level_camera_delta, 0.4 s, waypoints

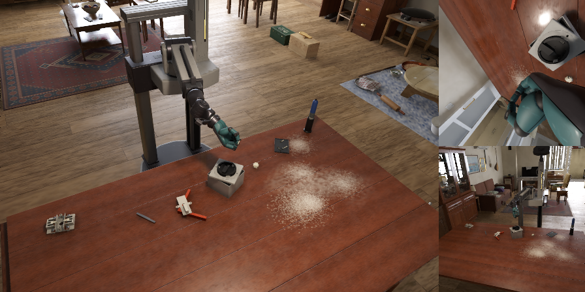R 119 850 1005, 83 -24 -50, 16 96 -21, 0, tips 18 41 103, 20 54 103, 7 33 75, -8 29 68, -17 31 60. Base. Camera 1919, 2 66 75, 100 -3 0

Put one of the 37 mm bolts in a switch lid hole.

R488505492507505492500t501503498i501498499m500500499r500500499l501500501
